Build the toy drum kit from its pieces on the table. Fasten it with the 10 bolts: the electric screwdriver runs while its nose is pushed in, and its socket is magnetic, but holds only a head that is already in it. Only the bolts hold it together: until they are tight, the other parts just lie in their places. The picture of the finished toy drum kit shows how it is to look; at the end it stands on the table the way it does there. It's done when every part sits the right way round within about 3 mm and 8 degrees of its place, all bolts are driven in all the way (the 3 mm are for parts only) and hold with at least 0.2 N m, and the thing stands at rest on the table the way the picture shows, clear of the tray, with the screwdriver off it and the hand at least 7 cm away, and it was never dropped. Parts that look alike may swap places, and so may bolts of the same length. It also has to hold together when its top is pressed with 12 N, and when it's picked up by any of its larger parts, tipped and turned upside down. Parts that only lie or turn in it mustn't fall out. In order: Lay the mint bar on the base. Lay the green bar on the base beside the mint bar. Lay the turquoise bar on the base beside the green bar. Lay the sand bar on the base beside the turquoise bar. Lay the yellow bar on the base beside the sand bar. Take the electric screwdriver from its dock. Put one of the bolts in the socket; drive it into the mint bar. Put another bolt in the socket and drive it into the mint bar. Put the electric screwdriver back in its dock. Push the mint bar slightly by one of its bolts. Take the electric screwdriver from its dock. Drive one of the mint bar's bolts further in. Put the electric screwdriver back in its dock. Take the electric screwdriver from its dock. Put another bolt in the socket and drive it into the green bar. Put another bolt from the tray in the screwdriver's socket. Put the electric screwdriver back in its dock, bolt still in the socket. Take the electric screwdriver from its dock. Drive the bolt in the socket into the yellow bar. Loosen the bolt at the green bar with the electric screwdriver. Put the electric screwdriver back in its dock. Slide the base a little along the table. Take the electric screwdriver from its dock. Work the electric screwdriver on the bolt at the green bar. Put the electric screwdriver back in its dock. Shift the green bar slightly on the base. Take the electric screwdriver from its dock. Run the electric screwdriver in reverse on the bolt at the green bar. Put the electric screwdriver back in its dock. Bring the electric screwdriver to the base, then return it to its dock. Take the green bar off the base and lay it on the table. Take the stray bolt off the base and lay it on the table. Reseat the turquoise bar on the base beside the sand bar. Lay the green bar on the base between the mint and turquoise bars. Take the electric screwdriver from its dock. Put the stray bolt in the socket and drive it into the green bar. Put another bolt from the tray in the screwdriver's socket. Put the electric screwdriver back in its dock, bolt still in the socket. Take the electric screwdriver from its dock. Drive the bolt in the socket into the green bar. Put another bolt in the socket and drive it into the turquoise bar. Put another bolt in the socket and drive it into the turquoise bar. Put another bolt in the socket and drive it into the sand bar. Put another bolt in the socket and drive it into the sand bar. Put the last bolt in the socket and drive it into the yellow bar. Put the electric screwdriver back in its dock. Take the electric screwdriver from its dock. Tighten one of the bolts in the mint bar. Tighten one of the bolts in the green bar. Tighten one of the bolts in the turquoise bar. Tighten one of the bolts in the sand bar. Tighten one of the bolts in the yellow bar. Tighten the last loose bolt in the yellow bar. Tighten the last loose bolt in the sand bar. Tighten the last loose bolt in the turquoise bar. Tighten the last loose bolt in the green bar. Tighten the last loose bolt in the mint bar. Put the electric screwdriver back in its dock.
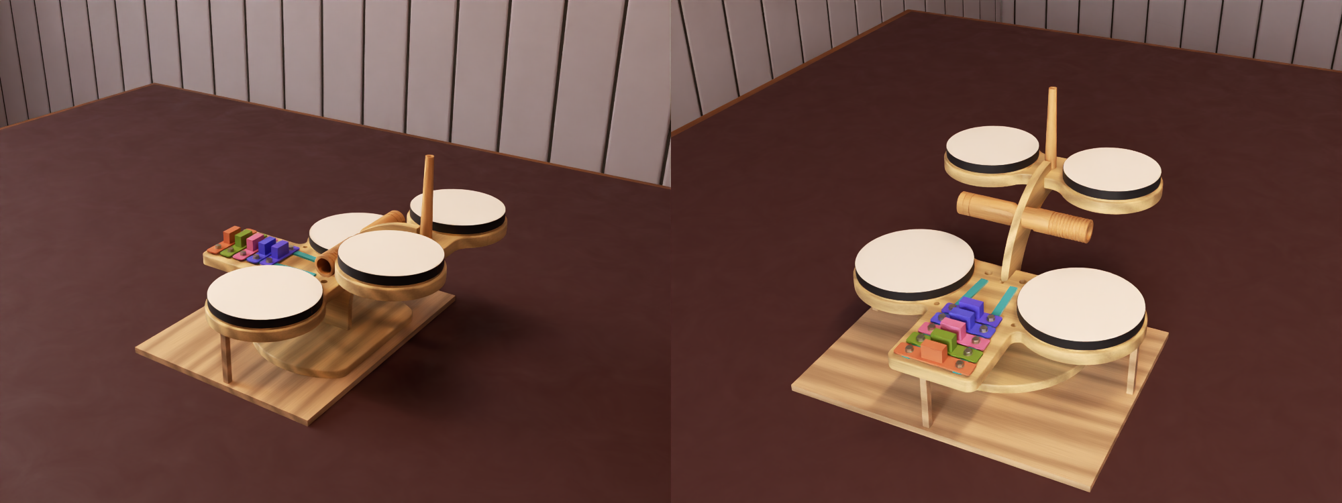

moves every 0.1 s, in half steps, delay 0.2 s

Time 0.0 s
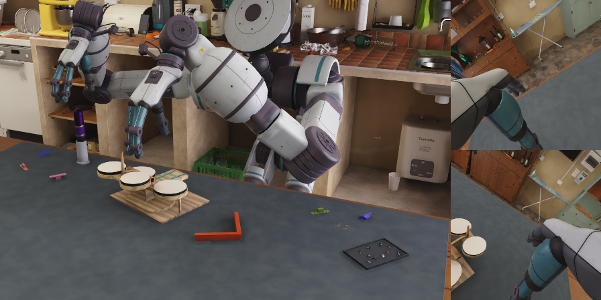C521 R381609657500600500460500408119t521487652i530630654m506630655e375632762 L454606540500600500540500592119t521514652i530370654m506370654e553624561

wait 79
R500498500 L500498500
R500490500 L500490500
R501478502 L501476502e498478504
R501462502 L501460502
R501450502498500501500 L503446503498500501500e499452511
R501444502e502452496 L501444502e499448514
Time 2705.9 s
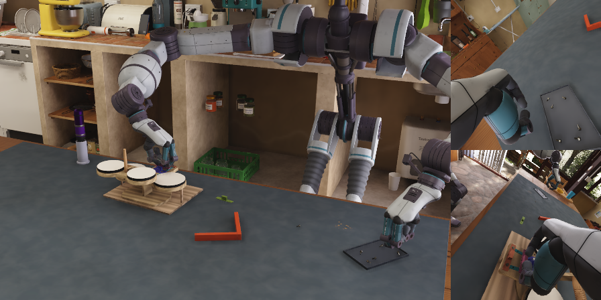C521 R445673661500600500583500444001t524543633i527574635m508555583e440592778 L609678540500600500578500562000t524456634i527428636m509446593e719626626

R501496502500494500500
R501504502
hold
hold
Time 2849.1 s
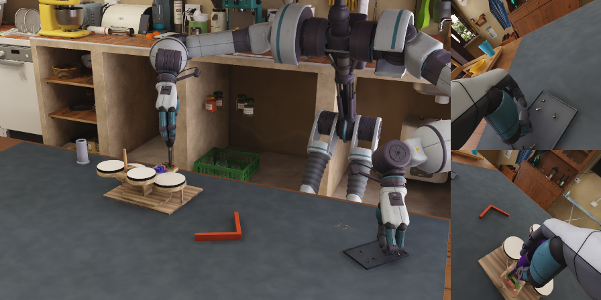C521 R453647665501600497489497401025t523535653i534579654m510581653e448602806 L605689551496600497496503600000t524455633i527428635m509446593e714620620

hold
hold
hold
hold
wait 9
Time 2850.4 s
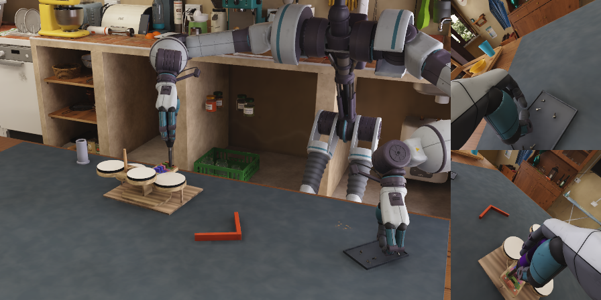C521 R453647665501600497489497401025t523535653i534579654m510581653e448602806 L605689551496600497496503600000t524455633i527428635m509446593e714620620

hold
hold
hold
hold
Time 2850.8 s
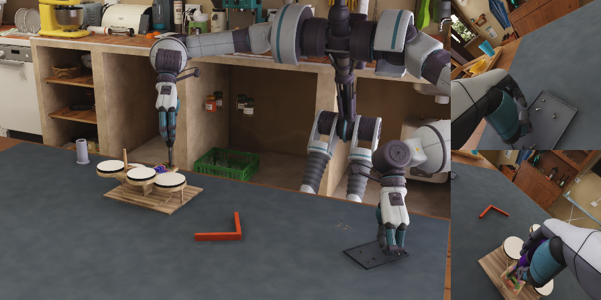C521 R453647665501600497489497401025t523535653i534579654m510581653e448602806 L605689551496600497496503600000t524455633i527428635m509446593e714620620

hold
hold
hold
hold
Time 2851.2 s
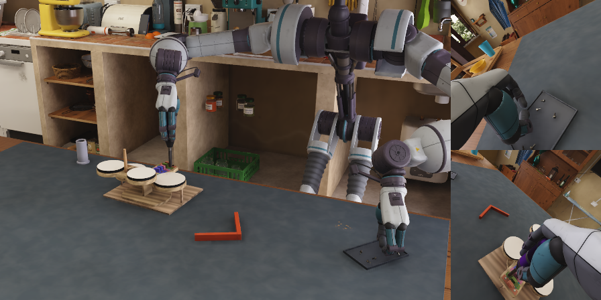C521 R453647665501600497489497401025t523535653i534579654m510581653e448602806 L605689551496600497496503600000t524455633i527428635m509446593e714620620

hold
hold
hold
hold
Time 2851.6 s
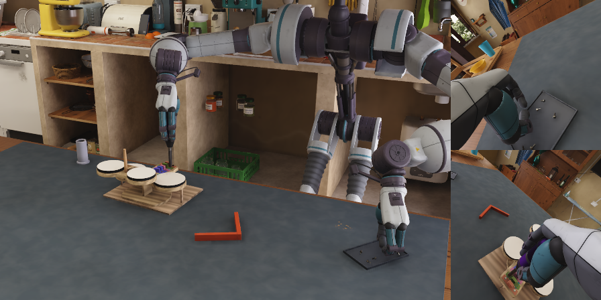C521 R453647665501600497489497401025t523535653i534579654m510581653e448602806 L605689551496600497496503600000t524455633i527428635m509446593e714620620

hold
hold
hold
hold
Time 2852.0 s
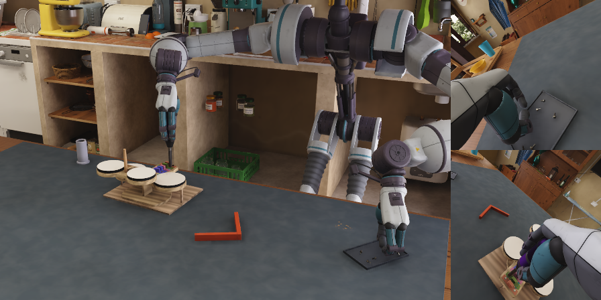C521 R453647665501600497489497401025t523535653i534579654m510581653e448602806 L605689551496600497496503600000t524455633i527428635m509446593e714620620

hold
hold
hold
hold
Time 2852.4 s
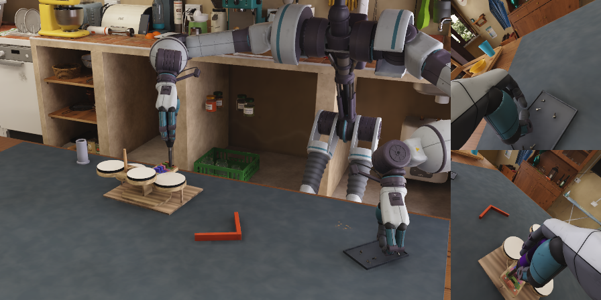C521 R453647665501600497489497401025t523535653i534579654m510581653e448602806 L605689551496600497496503600000t524455633i527428635m509446593e714620620

hold
hold
hold
hold
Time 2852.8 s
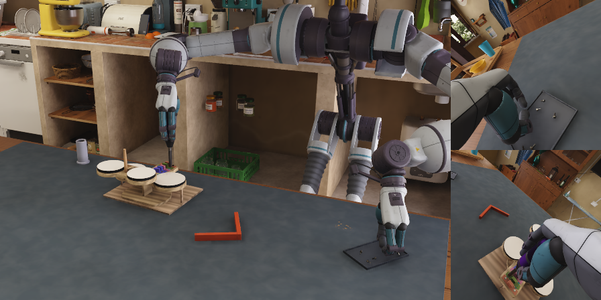C521 R453647665501600497489497401025t523535653i534579654m510581653e448602806 L605689551496600497496503600000t524455633i527428635m509446593e714620620

hold
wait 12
Rm498485494
hold
hold
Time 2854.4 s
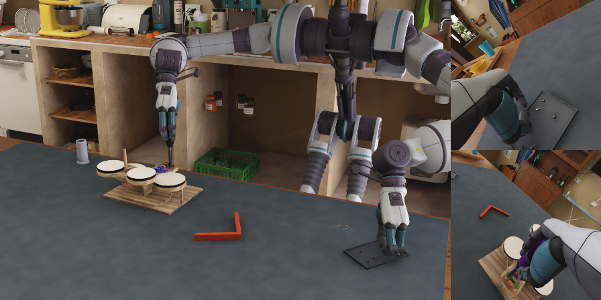C521 R453647665501600497489497401025t523535653i534579654m509581653e448602806 L605689551496600497496503600000t524455633i527428635m509446593e714620620

hold
Rt501527491m500484493
hold
hold
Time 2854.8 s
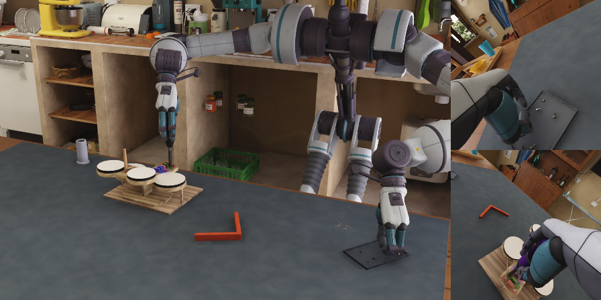C521 R453647665501600497489497401024t523536653i533580654m509581653e448602806 L605689551496600497496503600000t524455633i527428635m509446593e714620620

R500502500
R502504499
R502508499
R500512500
hold
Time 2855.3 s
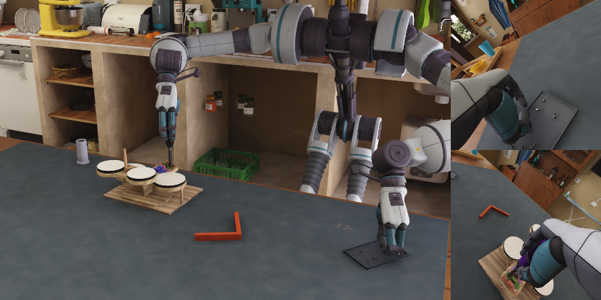C521 R453648664500600497489497401024t523536653i533580654m509581653e448603806 L605688551496600497496503600000t524455633i527428635m509446593e714620620

Rt500527491
hold
hold
R497508499
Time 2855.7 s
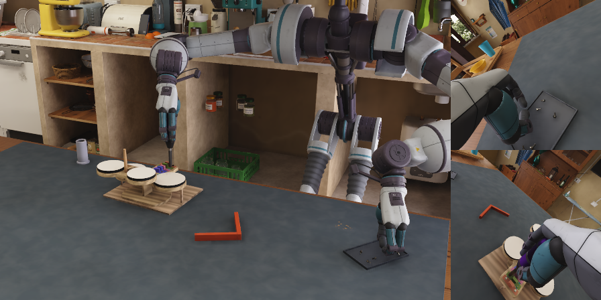C521 R453648664500600496489497401024t523536653i533579654m509581653e449603806 L605688551496600497496503600000t524455633i527428635m509446593e714620620

hold
R498508501
Rt501526491
R498506501
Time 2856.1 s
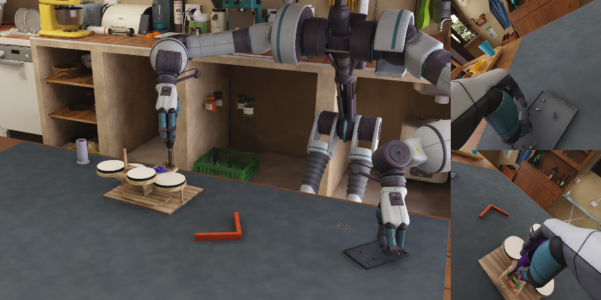C521 R453648664500600496489497401024t523536653i533579654m509581653e449603806 L605689551496600497496503600000t524455633i527428635m509446593e714620620

R500502500t501527491
R500498500
R500498500
R500498500
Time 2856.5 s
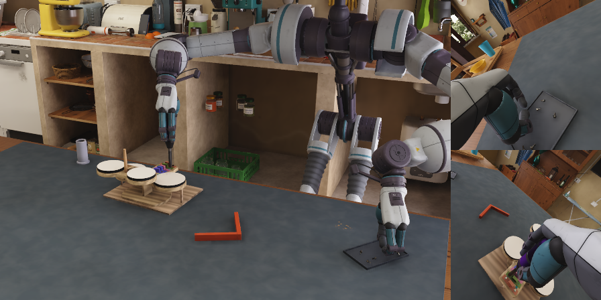C521 R453648665500600496489497401024t523535653i533579654m509581653e449603806 L605689551496600497496503600000t524455633i527428635m509446593e714620620

R500496500
hold
R499494498m499485494
R499492498
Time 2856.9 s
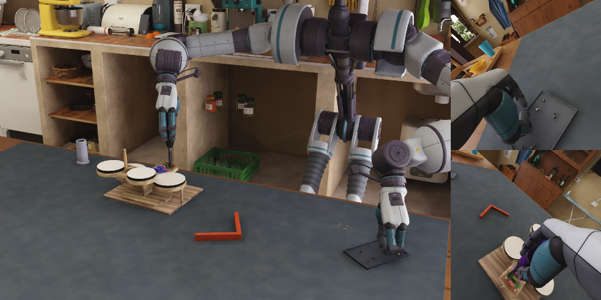C521 R453648665501600497489497401024t523535653i533579654m509581653e448602806 L605689551496600497496503600000t524455633i527428635m509446593e714620620

R502490499t500527491
R502490499
hold
Rt501526491
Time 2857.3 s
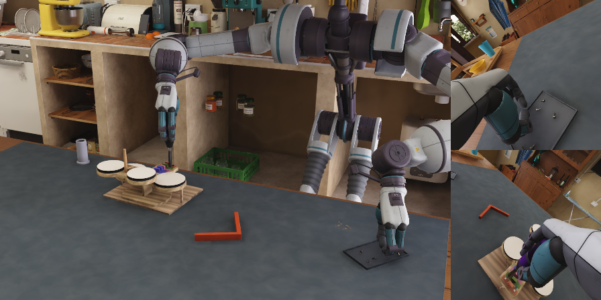C521 R453647664501600497489497401024t523536653i533579654m508581654e448602806 L605689551496600497496503600000t524455633i527428635m509446593e714620620

hold
hold
hold
hold
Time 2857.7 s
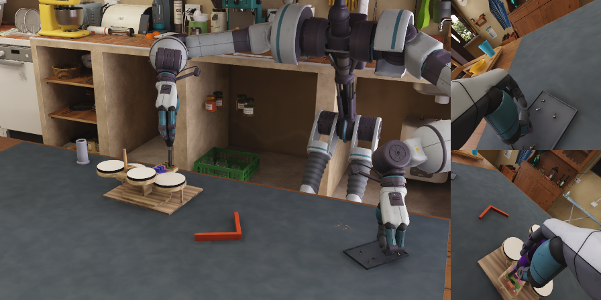C521 R453647664501600497489497401024t522536653i533579654m508581654e448602806 L605689551496600497496503600000t524455633i527428635m509446593e714620620

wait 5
R501496502
R501494502
R501484502
R500474500
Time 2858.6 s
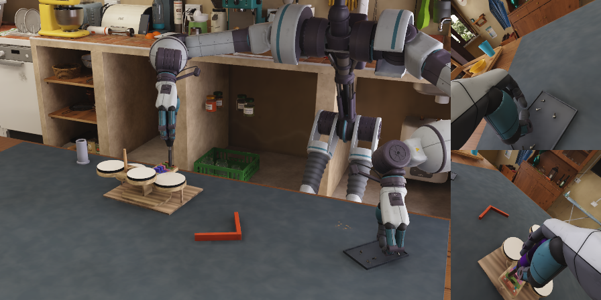C521 R453646664501600497489497401024t522536653i533579654m508581654e448602806 L605689551496600497496503600000t524455633i527428635m509446593e714620620

R500472500
R501480502
R501488502
hold
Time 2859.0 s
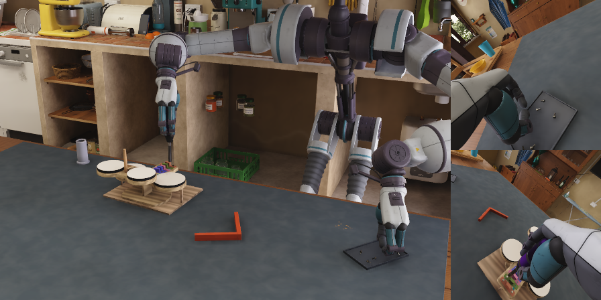C521 R453642664500600497489497401024t522536653i533579654m508581654e448600806 L605689551496600497496503600000t524455633i527428635m509446593e714620620

R500496500
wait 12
Ri498489497
hold
hold
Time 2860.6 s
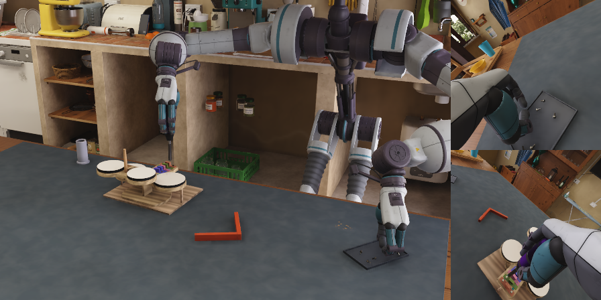C521 R453641664501600497489497401024t522536653i533579654m508581654e448599806 L605689551496600497496503600000t524455633i527428635m509446593e714620620

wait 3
Rt501526492
hold
hold
Rt501525492i498490497m500485494
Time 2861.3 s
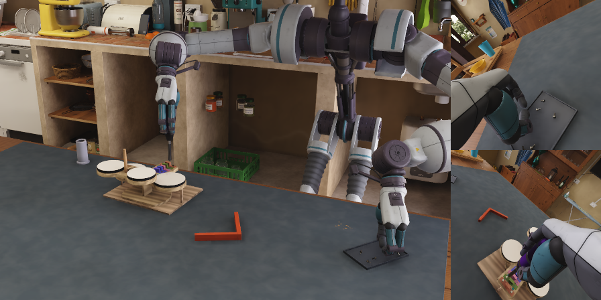C521 R453641664501600497489497401025t522535653i533579654m508581654e448599806 L605689551496600497496503600000t524455633i527428635m509446593e714620620

hold
Rt500525492
hold
Rm500486494
hold
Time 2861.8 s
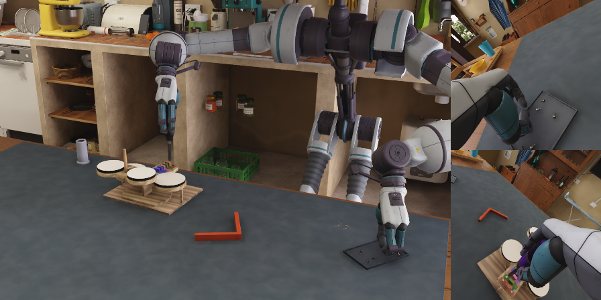C521 R453641664501600497489497401025t522535653i533579654m509581654e448599806 L605689551496600497496503600000t524455633i527428635m509446593e714620620

hold
Ri499491497
Rt501524492
hold
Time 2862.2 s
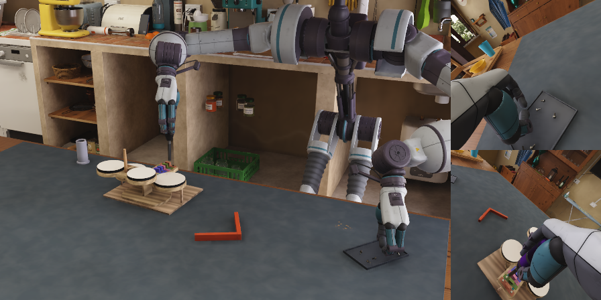C521 R453641664501600497489497401025t522535653i533579654m509581654e448599806 L605689551496600497496503600000t524455633i527428635m509446593e714620620

Rt501525492
Rt501526491i498490497m499485494
hold
hold
hold
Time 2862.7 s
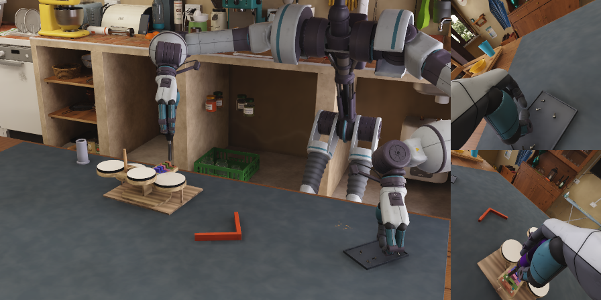C521 R453641664501600497489497401025t522535653i533579654m509581654e448599806 L605689551496600497496503600000t524455633i527428635m509446593e714620620

L497502499
L492504498
L483510499
L476516496500498500500
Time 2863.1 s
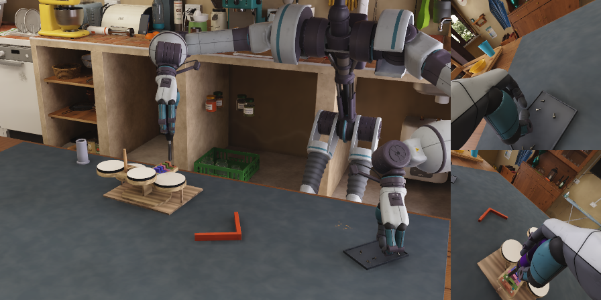C521 R453641664501600497489497401025t522535653i533579654m509581654e448599806 L604689551496600497496503600000t524455633i527428635m509446593e713621619

Rt502526491 L475518497
L478518499
L485518502
L494518501
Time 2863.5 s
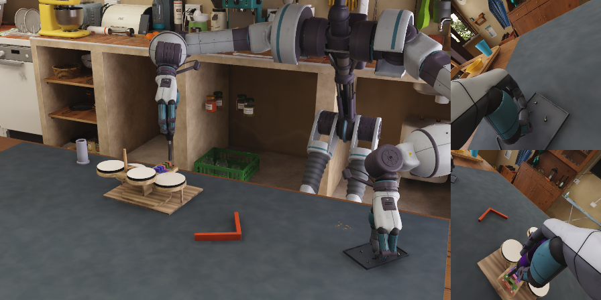C521 R453641664501600497489497401025t522535653i533579654m509581654e448599806 L599692550496600497495502600000t524455633i527428635m509446593e708624618

L497512499500500500500
L498508501
Rm500484494 L498504501
hold
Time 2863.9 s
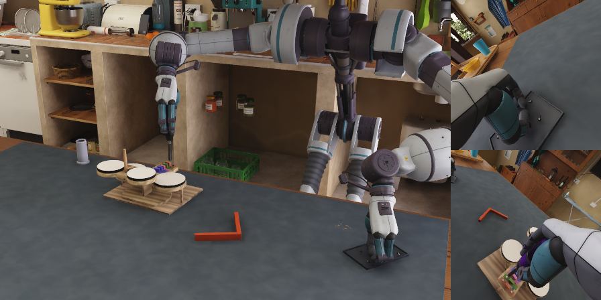C521 R453641664500600497489497401025t522535653i533580654m509581654e448599806 L598695550497600497495502600000t524455633i527428635m509446593e707626618

hold
R500498500
Rm499485493
hold
Li499500501
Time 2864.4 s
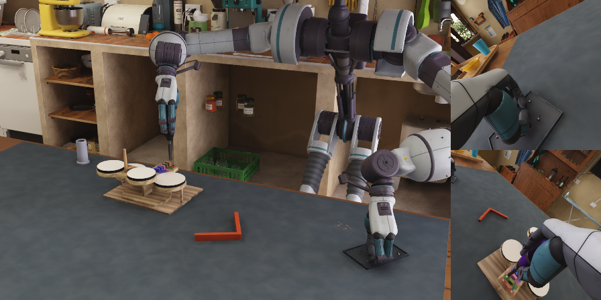C521 R453641665501600497489497401025t522535653i533580654m510582654e448599806 L598695550497600497495503600000t524455633i527428635m509446593e707626618

hold
Rt501527491m499484494 Lt500496500i500504500
Ri498489497 Lt500495500i501505500
Li501505500
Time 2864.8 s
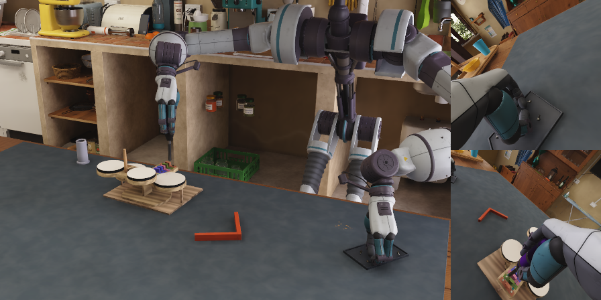C521 R453641665501600497489497401025t522535653i533579654m509581653e448599806 L598695550497600497495503600000t524455633i527429635m509446593e707626618

Lt500496500i501504500
Lt500500499i500501499m500500499
Rt501526492i499489497 Lt500499499i500501499m500500497
Rm500485494 Li500502499m500500496
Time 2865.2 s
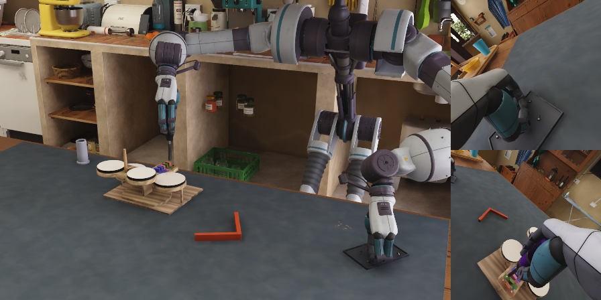C521 R453641665501600497489497401025t522536653i533580654m509581654e448599806 L598695550497600497495503600000t524451633i528433635m509446593e707626618

Rt501525492 Lm500500496
Ri498490497 Li500501500m500500497
Rt501525492
Ri498491497m499486494
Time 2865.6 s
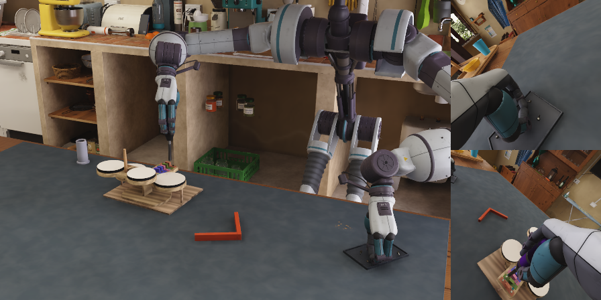C521 R453641665501600497489497401025t522535653i533579654m510581654e448599806 L598695550497600497495503600000t524451633i528434635m509445588e707626618

Rt501524492
hold
Rt501525492m499485494
Rt501526492i498490497
hold
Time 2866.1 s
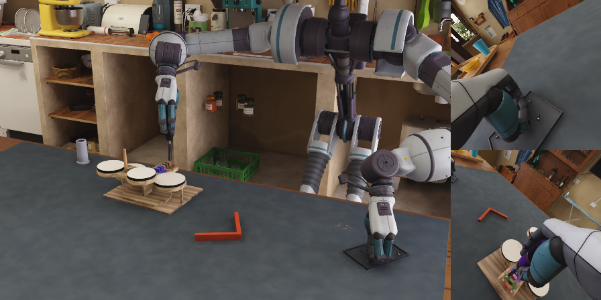C521 R453641665501600497489497401025t522535653i533579654m509581654e448599806 L598695550497600497495503600000t524451633i528434635m509446587e707626618

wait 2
L500500500t500498500i500501500m500500499
L500498500m500500498
Rt501525492 L502494499m500500498
L502490499t500498499i500502499m500500498
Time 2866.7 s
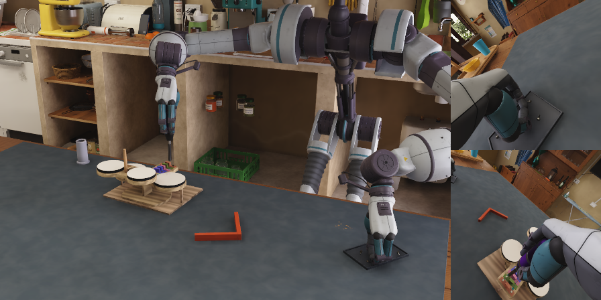C521 R453641665501600497489497401025t522535653i533579654m509581654e448599806 L598695550497600497495503600000t524450633i528434635m509445587e707626618

L500488500e501488497
L501490502
L501492502
hold
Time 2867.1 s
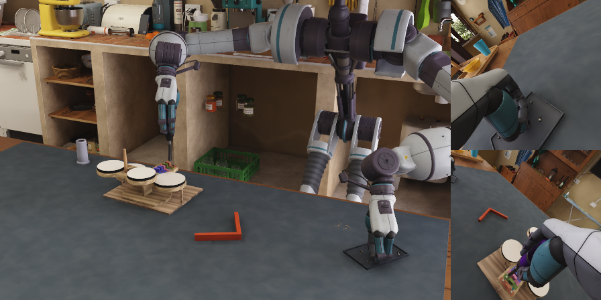C521 R453641664501600497489497401025t522535653i533579654m509581654e448599806 L598693550497600497495503600000t524450633i528434635m509445585e707624618

hold
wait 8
L497498499
L494496499499502498500
L491492501500506496500
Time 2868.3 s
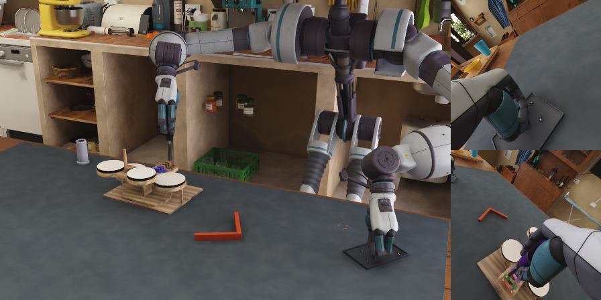C521 R453641664501600497489497401025t522535653i533579654m509581654e448599806 L598693550497600497495502600000t524450633i528434635m509445585e707624617

L487490506499508494500
L484488508497510492500
L481488512496512490500
L477484512497514488500
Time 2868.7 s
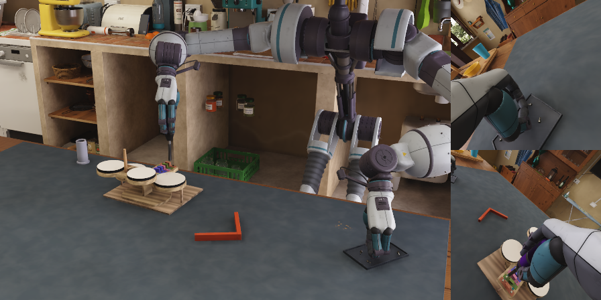C521 R453641664501600497489497401025t522535653i533579654m509581654e448599806 L596691551501600496501504600000t524450633i528434635m509445585e705624616

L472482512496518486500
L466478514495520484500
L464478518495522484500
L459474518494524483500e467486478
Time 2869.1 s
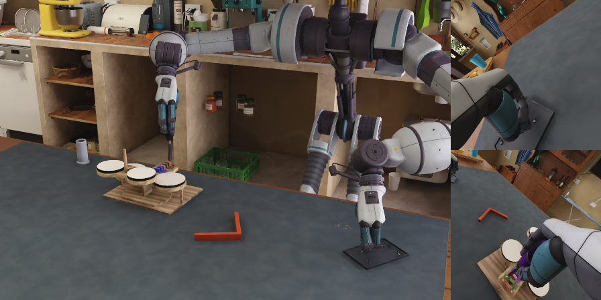C521 R453641664500600497489497401025t522535653i533579654m509581654e448599806 L591688553508599493511506599000t524450633i528434635m509445585e701623614

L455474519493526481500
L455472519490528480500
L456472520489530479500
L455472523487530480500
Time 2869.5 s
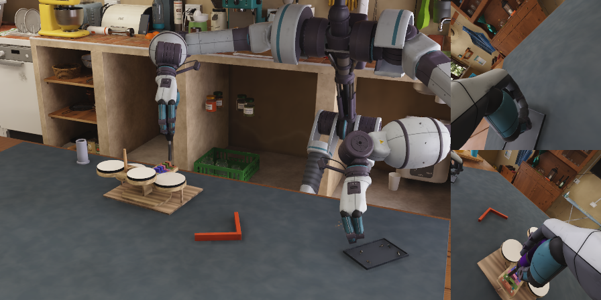C521 R453641665500600497489497401025t522535653i533579654m509581654e448599806 L583683557519597486530508595000t524450633i528434635m509445585e694621609

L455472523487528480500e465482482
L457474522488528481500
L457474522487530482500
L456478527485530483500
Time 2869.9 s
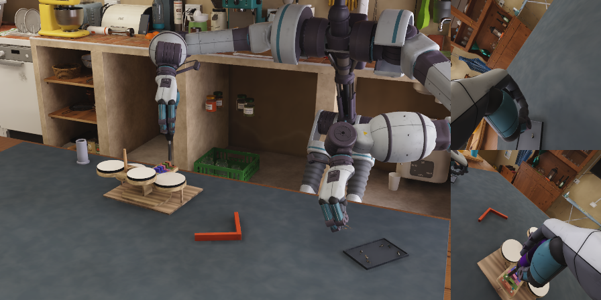C521 R453641665500600497489497401025t522535653i533579654m509581654e448599806 L574676561529591472551510586000t524450633i528434635m509445585e686617606

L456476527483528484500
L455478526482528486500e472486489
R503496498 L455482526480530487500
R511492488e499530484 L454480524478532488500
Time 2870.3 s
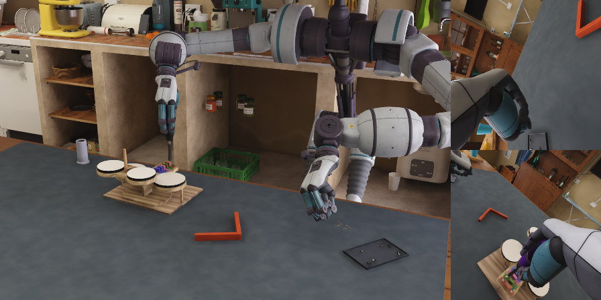C521 R453641664500600497489497401025t522535653i533579654m509581654e448599806 L565671565532584455569512572000t524450633i528434635m509445585e680615604

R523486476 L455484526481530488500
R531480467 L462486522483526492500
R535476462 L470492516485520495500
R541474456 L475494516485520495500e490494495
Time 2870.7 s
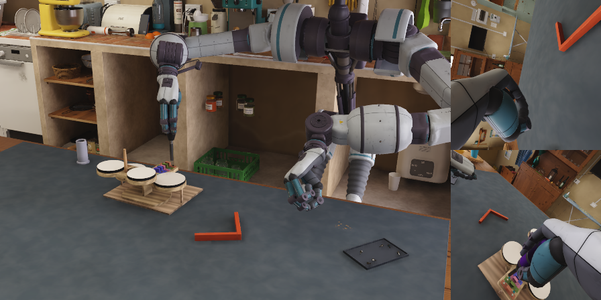C521 R456640661501600497489497401025t522535653i533579654m509581654e447607800 L555667570528573437584514553000t524450633i528434635m509445585e675614602

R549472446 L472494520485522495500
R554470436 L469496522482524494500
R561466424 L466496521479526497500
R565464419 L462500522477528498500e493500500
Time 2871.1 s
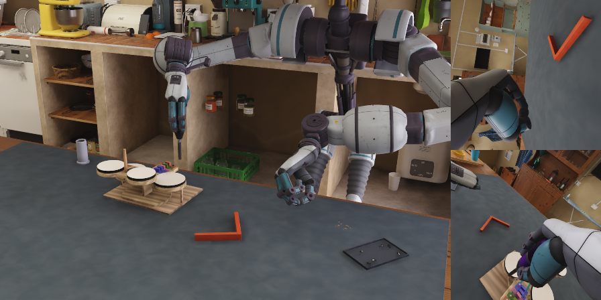C521 R465635651501600497489497401025t522535653i533579654m509581654e446621782 L549665573520564426591516538000t524450633i528434635m509445585e673613601

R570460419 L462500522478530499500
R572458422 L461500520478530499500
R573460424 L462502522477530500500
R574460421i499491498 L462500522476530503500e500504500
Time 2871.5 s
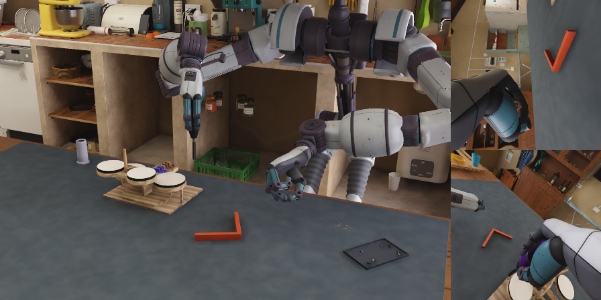C521 R478627635501600497489497401025t522535653i533579654m509582654e448629754 L540664577505551414597518516000t524450633i528434635m509445585e672614601

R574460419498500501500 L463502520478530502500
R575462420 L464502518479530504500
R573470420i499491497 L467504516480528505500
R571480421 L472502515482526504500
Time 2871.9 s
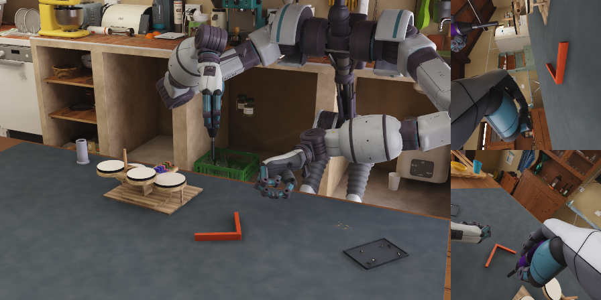C521 R496619616500600497489497401025t522535653i533579655m509582654e454629727 L530664581483534407597520490000t524450633i528434635m509445585e671615602

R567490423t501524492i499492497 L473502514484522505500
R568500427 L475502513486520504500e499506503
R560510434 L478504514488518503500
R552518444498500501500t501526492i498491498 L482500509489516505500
